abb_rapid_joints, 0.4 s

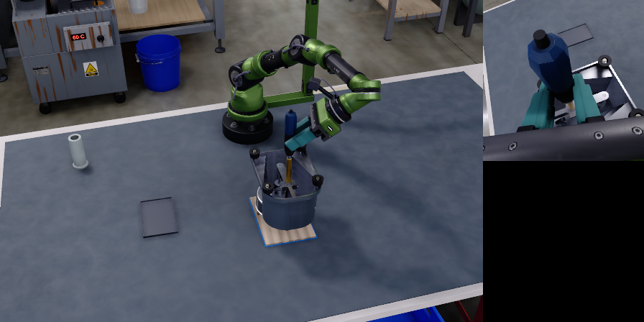R joints -29 50 -37 42 -76 139 -133, 488 -15 308, -20 -75 -63, -97 25 0, 28. Camera 1641 -423 1209, -76 19 -62, 25 97 -2
MoveAbsJ [-29.1,49.7,-36.9,42.0,-75.9,138.9,-133.4], vmax, fine, tool0;
g_MoveTo 27.6;

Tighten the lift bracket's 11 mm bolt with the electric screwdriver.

MoveAbsJ [-29.1,49.7,-36.7,42.3,-75.7,138.6,-132.9], vmax, fine, tool0;
g_MoveTo 0.3;
